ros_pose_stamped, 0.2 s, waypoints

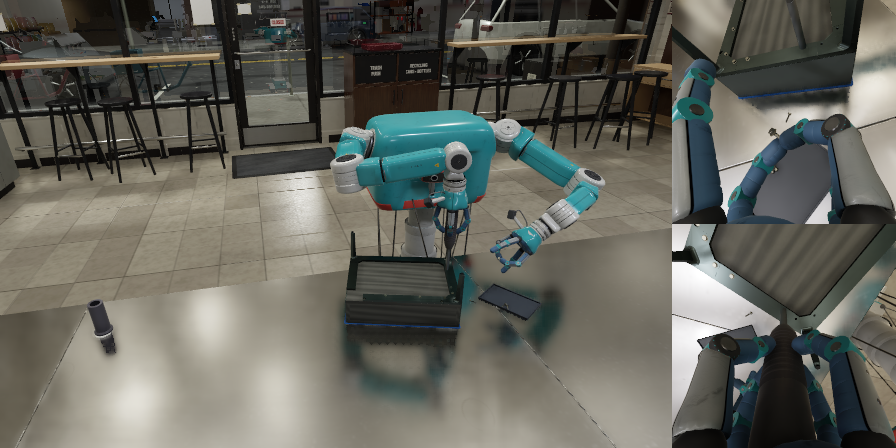R 448 -75 219, -2 2 -100, -91 41 2, 25, tips 0 -19 122, 18 0 122, 0 20 122, -19 0 122. L 489 63 124, 4 -81 -58, -91 -27 31, 0, tips 0 5 110, 76 0 122, 0 -6 111, -79 0 121. Base. Camera 1484 -544 793, -89 12 -45, 15 99 -3
right_pose: {position: {x: 0.4481, y: -0.0750, z: 0.2185}, orientation: {x: 0.542, y: -0.841, z: -0.012, w: 0.002}}
right_gripper: {position: 0.0251}
right_thumb: {thumb_x: 0.0000, thumb_y: -0.0190, thumb_z: 0.1221}
right_index: {index_x: 0.0182, index_y: 0.0000, index_z: 0.1219}
right_middle: {middle_x: 0.0000, middle_y: 0.0195, middle_z: 0.1220}
right_ring: {ring_x: -0.0193, ring_y: 0.0000, ring_z: 0.1218}
left_pose: {position: {x: 0.4888, y: 0.0634, z: 0.1243}, orientation: {x: 0.751, y: -0.476, z: 0.264, w: 0.374}}
left_gripper: {position: 0.0000}
left_thumb: {thumb_x: 0.0000, thumb_y: 0.0048, thumb_z: 0.1104}
left_index: {index_x: 0.0755, index_y: 0.0000, index_z: 0.1220}
left_middle: {middle_x: 0.0000, middle_y: -0.0060, middle_z: 0.1105}
left_ring: {ring_x: -0.0790, ring_y: 0.0000, ring_z: 0.1207}
base: {forward: 0.0000, left: 0.0000, turn_left: 0.000}

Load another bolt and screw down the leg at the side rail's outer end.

right_pose: {position: {x: 0.4482, y: -0.0756, z: 0.2107}, orientation: {x: 0.542, y: -0.840, z: -0.012, w: 0.005}}
right_gripper: {position: 0.0102}
right_thumb: {thumb_x: -0.0010, thumb_y: 0.0068, thumb_z: 0.1054}
right_index: {index_x: -0.0148, index_y: 0.0020, index_z: 0.0989}
right_middle: {middle_x: -0.0030, middle_y: -0.0155, middle_z: 0.0970}
right_ring: {ring_x: 0.0147, ring_y: 0.0020, ring_z: 0.0978}
left_pose: {position: {x: 0.4862, y: 0.0614, z: 0.1275}, orientation: {x: 0.706, y: -0.525, z: 0.296, w: 0.372}}
left_thumb: {thumb_x: 0.0000, thumb_y: 0.0010, thumb_z: 0.1076}
left_index: {index_x: 0.0755, index_y: 0.0000, index_z: 0.1221}
left_middle: {middle_x: 0.0000, middle_y: 0.0009, middle_z: 0.1055}
left_ring: {ring_x: -0.0787, ring_y: 0.0000, ring_z: 0.1209}
base: {forward: 0.0001, left: 0.0000, turn_left: 0.000}
